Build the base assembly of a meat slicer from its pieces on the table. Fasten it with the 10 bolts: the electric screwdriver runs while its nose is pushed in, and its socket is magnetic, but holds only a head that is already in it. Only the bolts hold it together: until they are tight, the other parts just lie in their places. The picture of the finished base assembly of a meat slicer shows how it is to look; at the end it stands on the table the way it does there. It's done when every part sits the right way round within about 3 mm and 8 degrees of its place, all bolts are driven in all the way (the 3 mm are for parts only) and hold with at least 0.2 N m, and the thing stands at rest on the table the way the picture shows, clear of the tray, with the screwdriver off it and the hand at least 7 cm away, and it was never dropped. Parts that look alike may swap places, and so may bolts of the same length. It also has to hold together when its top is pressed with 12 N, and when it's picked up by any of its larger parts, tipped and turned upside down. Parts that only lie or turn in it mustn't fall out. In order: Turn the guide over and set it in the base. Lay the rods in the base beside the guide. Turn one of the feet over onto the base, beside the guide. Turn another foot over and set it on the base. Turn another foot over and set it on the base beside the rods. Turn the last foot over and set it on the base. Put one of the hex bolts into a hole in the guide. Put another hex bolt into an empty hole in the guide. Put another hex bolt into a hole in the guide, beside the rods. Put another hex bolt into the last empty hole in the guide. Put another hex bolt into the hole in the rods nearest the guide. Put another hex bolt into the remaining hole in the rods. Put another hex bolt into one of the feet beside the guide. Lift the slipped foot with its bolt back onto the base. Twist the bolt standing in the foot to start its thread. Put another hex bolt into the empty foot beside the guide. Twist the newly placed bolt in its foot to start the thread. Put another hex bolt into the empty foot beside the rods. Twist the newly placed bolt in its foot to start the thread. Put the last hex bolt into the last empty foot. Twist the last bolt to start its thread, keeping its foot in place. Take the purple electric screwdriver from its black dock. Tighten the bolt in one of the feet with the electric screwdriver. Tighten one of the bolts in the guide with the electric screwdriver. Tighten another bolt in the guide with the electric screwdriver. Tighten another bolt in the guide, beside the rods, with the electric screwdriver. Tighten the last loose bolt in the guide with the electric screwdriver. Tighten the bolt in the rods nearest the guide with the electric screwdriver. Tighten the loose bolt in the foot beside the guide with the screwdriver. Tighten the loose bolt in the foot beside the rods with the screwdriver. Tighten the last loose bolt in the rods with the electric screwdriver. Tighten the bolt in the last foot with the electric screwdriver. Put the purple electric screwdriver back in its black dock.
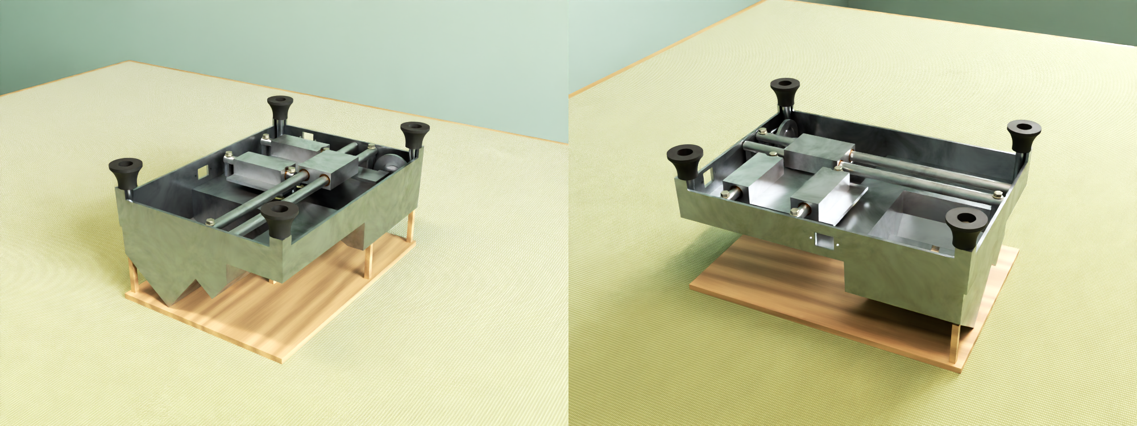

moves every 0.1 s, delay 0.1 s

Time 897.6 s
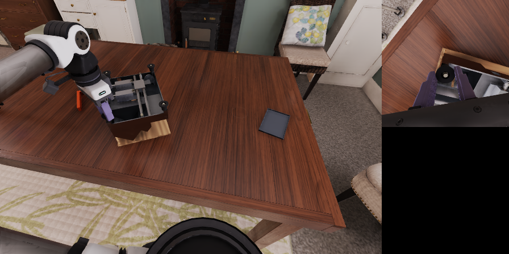C548 R435598351500600501426499567031e421545262 E511548

R500501500500500500507
hold
hold
hold
